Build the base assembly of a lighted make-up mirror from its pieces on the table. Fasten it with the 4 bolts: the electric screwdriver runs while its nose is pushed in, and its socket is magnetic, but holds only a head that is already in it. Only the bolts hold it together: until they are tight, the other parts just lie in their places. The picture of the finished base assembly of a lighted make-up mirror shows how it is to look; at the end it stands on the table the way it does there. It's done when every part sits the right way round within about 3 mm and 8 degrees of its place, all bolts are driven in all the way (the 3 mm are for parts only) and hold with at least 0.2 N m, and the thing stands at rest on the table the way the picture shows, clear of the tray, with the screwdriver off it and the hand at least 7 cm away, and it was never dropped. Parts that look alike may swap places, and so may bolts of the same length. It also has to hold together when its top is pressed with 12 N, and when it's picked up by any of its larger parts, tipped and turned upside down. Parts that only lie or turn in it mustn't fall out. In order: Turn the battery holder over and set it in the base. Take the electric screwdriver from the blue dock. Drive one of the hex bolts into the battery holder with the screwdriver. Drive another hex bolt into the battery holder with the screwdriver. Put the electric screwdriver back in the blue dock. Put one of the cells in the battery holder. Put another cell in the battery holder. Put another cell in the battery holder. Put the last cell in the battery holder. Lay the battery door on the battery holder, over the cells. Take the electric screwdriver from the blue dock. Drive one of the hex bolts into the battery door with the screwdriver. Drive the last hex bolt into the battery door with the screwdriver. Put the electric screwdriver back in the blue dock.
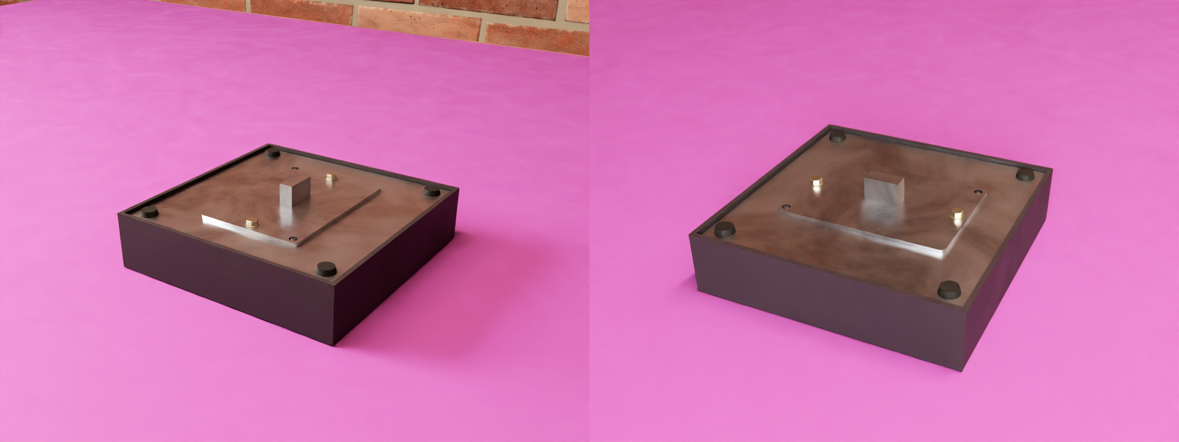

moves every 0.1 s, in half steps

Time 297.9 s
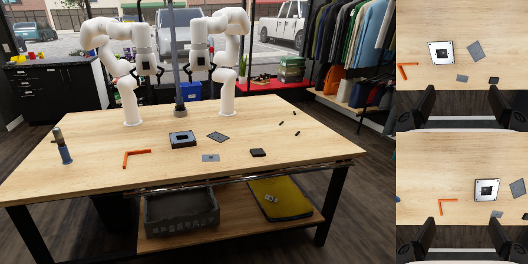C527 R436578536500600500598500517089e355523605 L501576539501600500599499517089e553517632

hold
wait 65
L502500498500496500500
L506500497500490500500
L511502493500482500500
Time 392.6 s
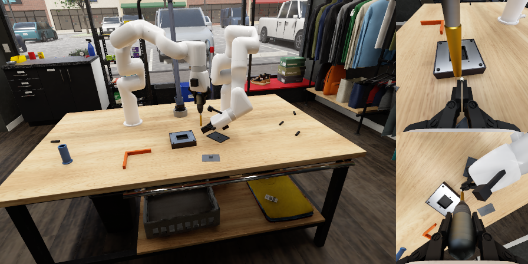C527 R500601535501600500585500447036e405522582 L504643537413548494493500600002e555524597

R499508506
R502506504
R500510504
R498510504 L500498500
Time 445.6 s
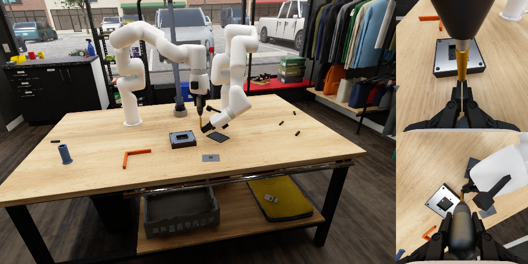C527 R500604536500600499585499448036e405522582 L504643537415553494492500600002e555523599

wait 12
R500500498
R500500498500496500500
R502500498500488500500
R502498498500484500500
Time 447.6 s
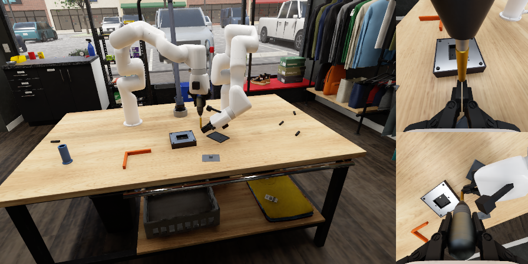C527 R500604536500600499594500465036e404522581 L504643537415553494492500600002e555523599

R500500500500482500500
R500500500500480500500
R500498498500482500500
R500500496500482500500
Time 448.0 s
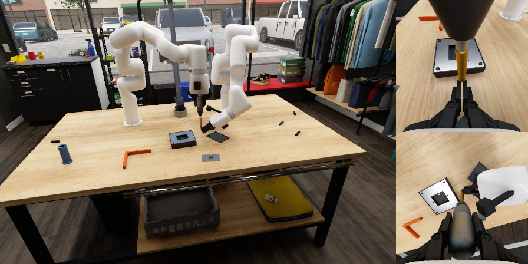C527 R500604536500600500598500479036e405522581 L504643537415553494492500600002e555523599

R500500496500482498500
R500500500498482500500
R502500502498482500500
R502500502498486500500
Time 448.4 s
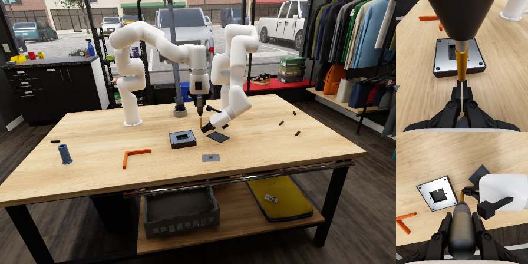C527 R500605536500600500600500492036e405522580 L504643537415553494492500600002e555523599

hold
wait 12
R500498500
R500498500500498498500
R500498502500492498500
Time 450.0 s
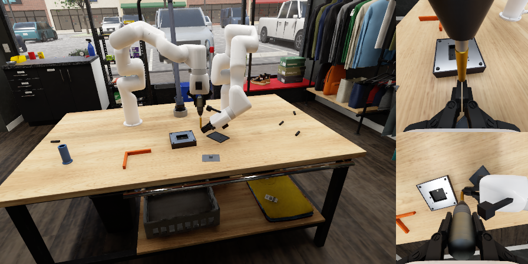C527 R500604536500600500600500494036e404522580 L504643537415553494492500600002e555523599

R500500502500484500500
R500500502500482500500
R500500500500482500500
R500500498500482500500
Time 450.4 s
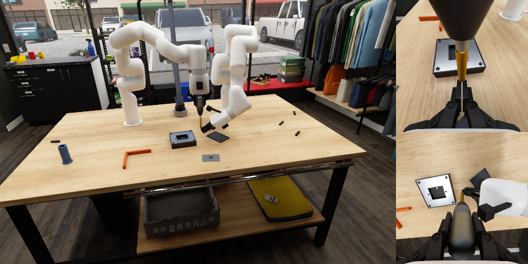C527 R500605536500600499600500506036e404522581 L504643537415553494492500600002e555523599

R500500498500482500500
R500498498502482500500
R502498498500482500500
R502500500500482500500
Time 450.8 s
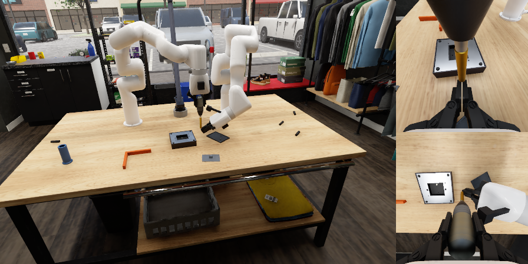C527 R500605536500600500598500520036e404522580 L504643537415553494492500600002e555523599

R502500500500482498500
R502498502500482498500
R502498502500482500500
R502498502500482500500
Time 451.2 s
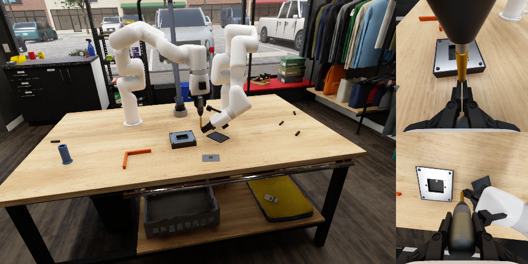C527 R500605536499600499594501533036e404522580 L504643537415553494492500600002e555523599

R500500500500484498500
R500498500500490498500
R500498500
hold
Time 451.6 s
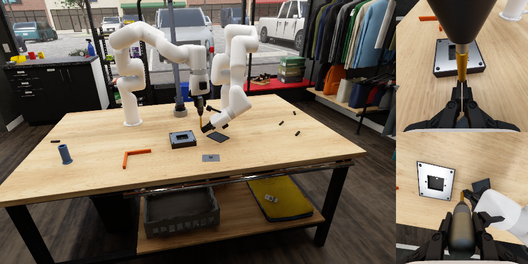C527 R500605536500600499591500541036e404522580 L504643537415553494492500600002e555523599

hold
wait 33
L500500500500500500514
L500500500500500500504
hold
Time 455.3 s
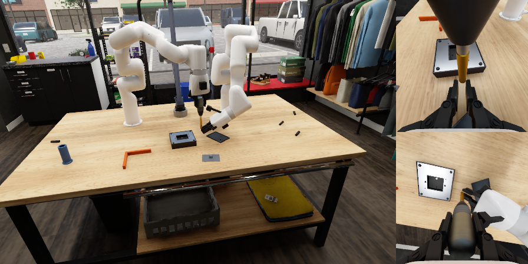C527 R500605536500600500591500541036e404522580 L504643537415553494493500600018e555523599

hold
hold
hold
hold
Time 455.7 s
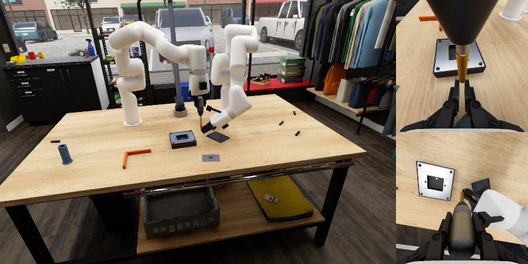C527 R500605536500600500591500541036e404522580 L504643537415553494492500600010e555523599

hold
hold
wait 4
R500494500
R498482500
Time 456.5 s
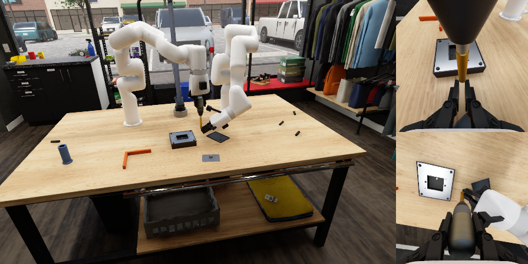C527 R500605536500600500591500541036e404522580 L504643537415553494492500600010e555523599

R492470495500504500500
R473476489500514500500
R448490482500522500500
R432498475502530500500
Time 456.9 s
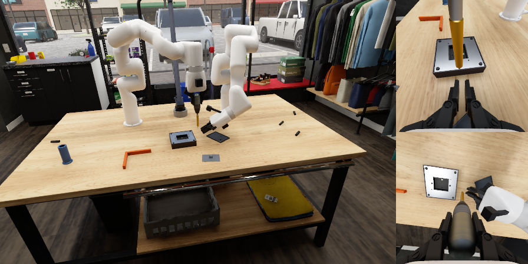C527 R494601534500600499595500532036e401520584 L504643537415553494492500600010e555523599

R429498472502534500500
R428502474500534502500
R434504477500532502500
R454514483500522500500
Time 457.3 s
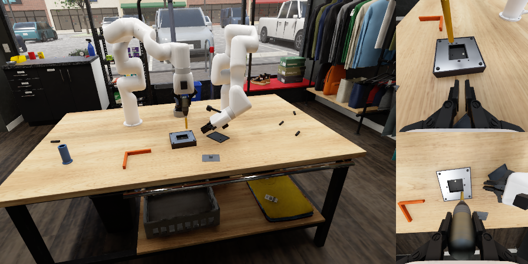C527 R479601528500600500600500507036e396518592 L504643537415553494492500600010e555523599

R469526489500514500500
R485536494500508502500
R492542495
R498540500
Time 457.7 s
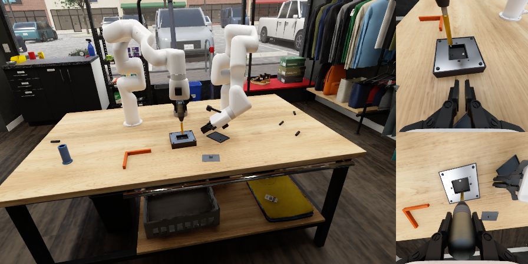C527 R474609527499600500600501500036e395518592 L504643537415553494492500600010e555523599

R502530500
R502516500
hold
hold
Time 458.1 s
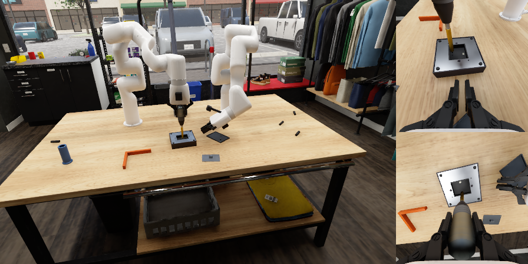C527 R474614527499600500600501500036e396518590 L504643537415553494492500600010e555523599

hold
hold
hold
hold
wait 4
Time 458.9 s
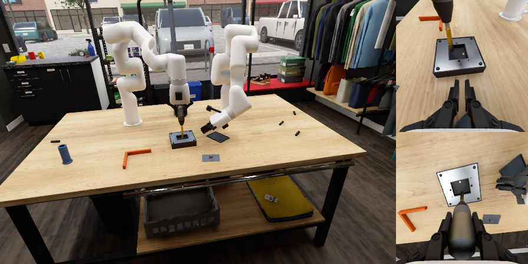C527 R475614527499600500600501500036e396518590 L504643537415553494492500600010e555523599

hold
hold
hold
R500498500500500498500
hold
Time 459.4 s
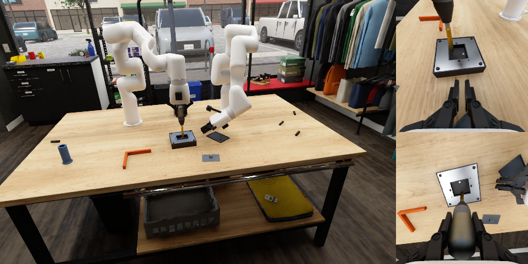C527 R475614527500600500600500500036e396518591 L504643537415553494492500600010e555523599

hold
hold
hold
hold
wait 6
